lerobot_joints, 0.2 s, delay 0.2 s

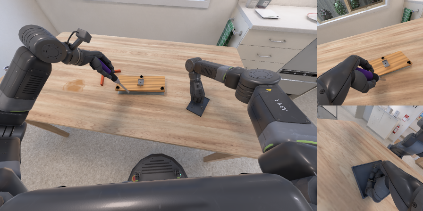R joints 82 25 -101 52 99 -108 -153, 489 -281 -1, -1 -17 -99, -100 -7 2, 1, tips 18 35 106, 18 59 108, 6 43 74, -10 40 66, -22 39 59. L joints 59 49 -34 113 64 -85 53, 506 193 222, -5 -37 -93, -100 1 5, 22, tips 14 -27 124, 23 -62 125, 6 -66 125, -11 -43 57, -22 -41 51. Torso joints 244. Base. Head -3 53. Camera 108 -4 558, 53 -4 -85, -6 -100 1
{"right_j1.pos": 82.2, "right_j2.pos": 24.9, "right_j3.pos": -101.0, "right_j4.pos": 52.0, "right_j5.pos": 98.5, "right_j6.pos": -108.5, "right_j7.pos": -152.6, "right_grip.pos": 1, "right_thumb_x.pos": 17.8, "right_thumb_y.pos": 35.2, "right_thumb_z.pos": 106.4, "right_index_x.pos": 18.2, "right_index_y.pos": 59.2, "right_index_z.pos": 108.3, "right_middle_x.pos": 6.2, "right_middle_y.pos": 43.0, "right_middle_z.pos": 74.1, "right_ring_x.pos": -10.0, "right_ring_y.pos": 40.5, "right_ring_z.pos": 65.6, "right_little_x.pos": -21.6, "right_little_y.pos": 38.7, "right_little_z.pos": 59.3, "left_j1.pos": 59.5, "left_j2.pos": 48.7, "left_j3.pos": -34.4, "left_j4.pos": 113.0, "left_j5.pos": 64.3, "left_j6.pos": -85.1, "left_j7.pos": 53.0, "left_grip.pos": 23, "left_thumb_x.pos": 14.2, "left_thumb_y.pos": -26.7, "left_thumb_z.pos": 123.8, "left_index_x.pos": 23.2, "left_index_y.pos": -61.8, "left_index_z.pos": 124.9, "left_middle_x.pos": 5.7, "left_middle_y.pos": -65.6, "left_middle_z.pos": 124.6, "left_ring_x.pos": -10.5, "left_ring_y.pos": -43.2, "left_ring_z.pos": 56.8, "left_little_x.pos": -22.0, "left_little_y.pos": -41.4, "left_little_z.pos": 51.1, "t1.pos": 244.0, "forward.pos": 0.0, "left.pos": 0.0, "turn_left.pos": 0.0, "pan.pos": -3.4, "tilt.pos": 52.8}

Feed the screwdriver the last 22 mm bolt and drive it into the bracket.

{"right_j1.pos": 82.2, "right_j2.pos": 24.9, "right_j3.pos": -101.0, "right_j4.pos": 52.0, "right_j5.pos": 98.4, "right_j6.pos": -108.5, "right_j7.pos": -152.7, "right_grip.pos": 2, "right_thumb_x.pos": 17.6, "right_thumb_y.pos": 35.0, "right_thumb_z.pos": 106.6, "right_index_x.pos": 18.2, "right_index_y.pos": 59.6, "right_index_z.pos": 107.9, "right_middle_x.pos": 6.1, "right_middle_y.pos": 43.0, "right_middle_z.pos": 74.2, "right_ring_x.pos": -10.0, "right_ring_y.pos": 40.6, "right_ring_z.pos": 65.4, "right_little_x.pos": -21.5, "right_little_y.pos": 38.6, "right_little_z.pos": 59.3, "left_j1.pos": 59.6, "left_j2.pos": 48.6, "left_j3.pos": -34.4, "left_j4.pos": 112.9, "left_j5.pos": 64.3, "left_j6.pos": -85.2, "left_j7.pos": 53.0, "left_grip.pos": 8, "left_thumb_x.pos": 15.1, "left_thumb_y.pos": -49.7, "left_thumb_z.pos": 115.8, "left_index_x.pos": 21.9, "left_index_y.pos": -51.6, "left_index_z.pos": 121.3, "left_middle_x.pos": 6.4, "left_middle_y.pos": -54.5, "left_middle_z.pos": 120.6, "left_ring_x.pos": -10.2, "left_ring_y.pos": -43.0, "left_ring_z.pos": 55.9, "left_little_x.pos": -21.3, "left_little_y.pos": -40.6, "left_little_z.pos": 51.6, "t1.pos": 244.0, "forward.pos": 0.0, "left.pos": 0.0, "turn_left.pos": 0.0, "pan.pos": -3.4, "tilt.pos": 52.9}
